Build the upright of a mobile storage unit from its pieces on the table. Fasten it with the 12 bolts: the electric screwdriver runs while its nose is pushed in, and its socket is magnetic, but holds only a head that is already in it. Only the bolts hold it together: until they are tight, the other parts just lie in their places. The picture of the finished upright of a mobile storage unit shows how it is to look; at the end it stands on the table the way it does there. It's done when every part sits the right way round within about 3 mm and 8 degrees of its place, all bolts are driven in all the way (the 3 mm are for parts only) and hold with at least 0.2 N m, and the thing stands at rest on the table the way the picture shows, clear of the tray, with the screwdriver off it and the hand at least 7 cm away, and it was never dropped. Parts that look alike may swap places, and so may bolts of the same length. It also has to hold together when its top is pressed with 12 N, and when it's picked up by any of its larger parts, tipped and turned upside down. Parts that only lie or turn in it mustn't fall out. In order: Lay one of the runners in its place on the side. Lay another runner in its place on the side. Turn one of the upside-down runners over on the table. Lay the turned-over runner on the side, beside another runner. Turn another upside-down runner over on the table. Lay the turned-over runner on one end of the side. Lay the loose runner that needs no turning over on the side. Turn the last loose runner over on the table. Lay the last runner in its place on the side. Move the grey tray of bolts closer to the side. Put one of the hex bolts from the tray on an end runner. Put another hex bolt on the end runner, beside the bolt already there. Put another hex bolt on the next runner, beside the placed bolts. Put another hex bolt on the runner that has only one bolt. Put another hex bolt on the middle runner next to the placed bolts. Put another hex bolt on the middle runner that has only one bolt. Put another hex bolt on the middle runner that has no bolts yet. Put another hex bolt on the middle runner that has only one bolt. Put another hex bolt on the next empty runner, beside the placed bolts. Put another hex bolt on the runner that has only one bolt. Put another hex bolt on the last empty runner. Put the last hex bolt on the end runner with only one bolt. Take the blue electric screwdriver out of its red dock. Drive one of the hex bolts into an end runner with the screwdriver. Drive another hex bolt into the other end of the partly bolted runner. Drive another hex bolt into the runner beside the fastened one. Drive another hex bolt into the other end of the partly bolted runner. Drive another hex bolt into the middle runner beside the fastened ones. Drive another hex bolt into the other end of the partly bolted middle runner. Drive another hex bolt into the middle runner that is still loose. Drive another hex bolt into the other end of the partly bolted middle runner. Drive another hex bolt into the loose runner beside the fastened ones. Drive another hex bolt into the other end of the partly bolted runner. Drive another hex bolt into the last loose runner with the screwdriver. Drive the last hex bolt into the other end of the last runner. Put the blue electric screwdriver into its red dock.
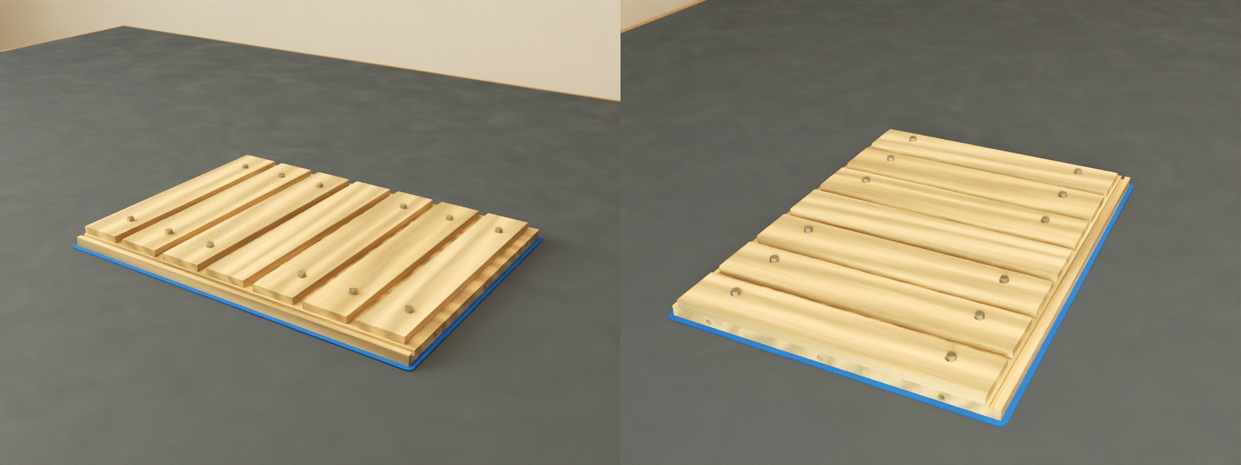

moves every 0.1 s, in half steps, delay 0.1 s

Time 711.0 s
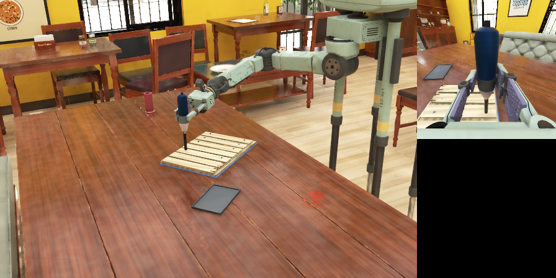C523 R473633621448519417415499553037e562613741

hold
hold
hold
R500510498
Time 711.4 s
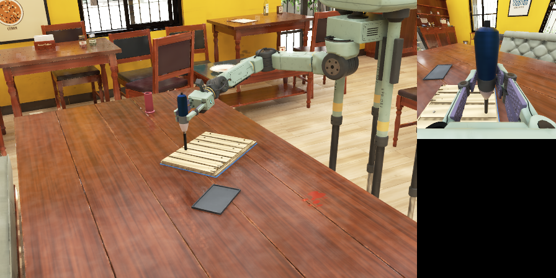C523 R473633621448519417415499553037e562613741

hold
hold
R498510500
hold
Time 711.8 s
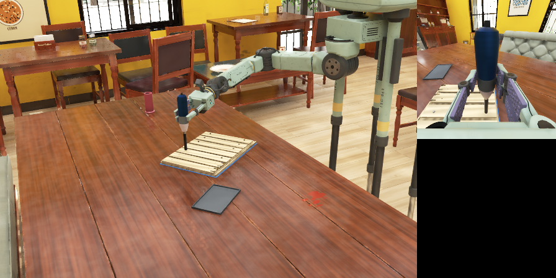C523 R473633621448519417415499553037e562613741

hold
hold
hold
hold
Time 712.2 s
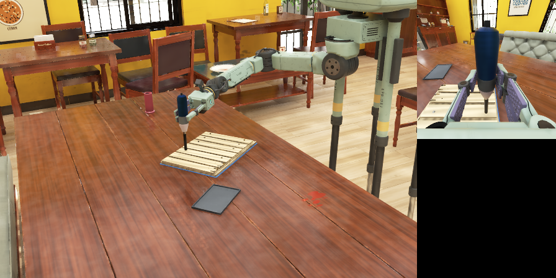C523 R473633621448519417415499553037e562613741

hold
hold
hold
hold
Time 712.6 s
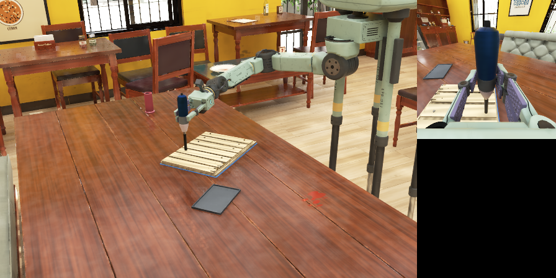C523 R473633621449519416414499552037e562615741

hold
hold
hold
hold
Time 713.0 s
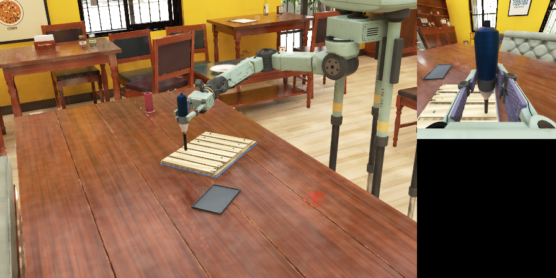C523 R473633621448519417415499553037e562614741

hold
hold
hold
hold
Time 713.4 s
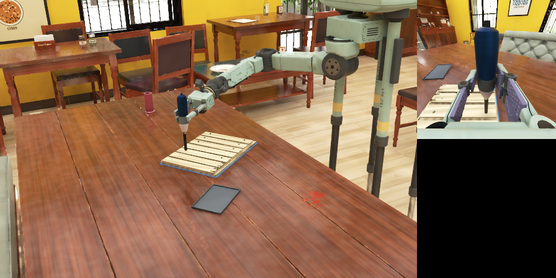C523 R473633621448519417415499553037e562614741

R500506500
R500502498
R500496498
R500486498
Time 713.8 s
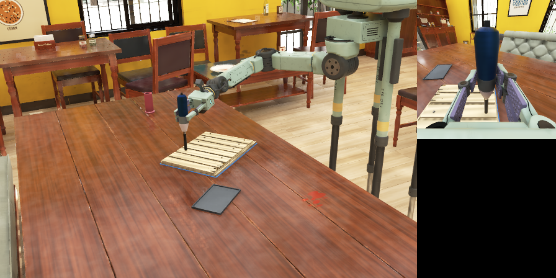C523 R473633621448519417415499553037e562612741

R502478491504496499500
R503466479509488496500
R510466461517480492500
R515480441524470490500
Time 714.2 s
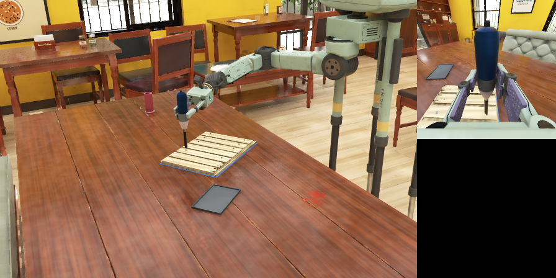C523 R473628618454526415412499547037e559611737

R524492427530464489500
R533502419535460490500
R543508417537460492500
R552512414537458494500
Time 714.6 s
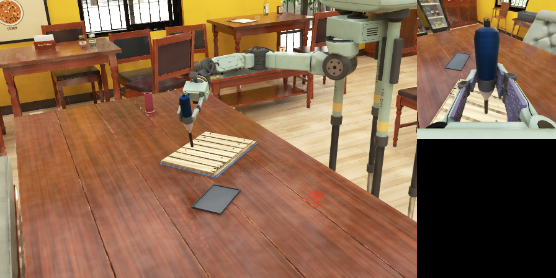C523 R479628601482550415402498520037e547605719

R559514415538458497500
R564516422537460502500
R570518427538460506500
R573522432537460508500
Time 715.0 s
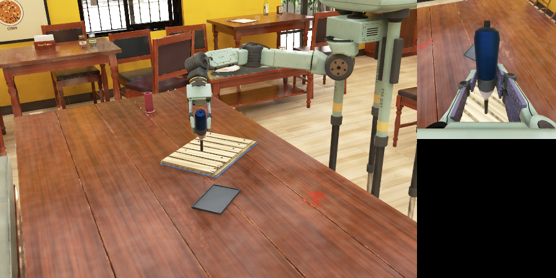C523 R492631583508573432401498487037e540595694

R574526438535460510500
R582530445536460512500
R584532452535460517500
R587532460533458519500
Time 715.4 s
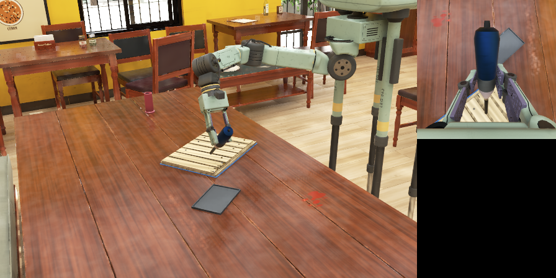C523 R510638570517590459410498457037e540589673

R585534468534460521500
R586540472532458523500
R582546481529458526500
R569552495527462527500
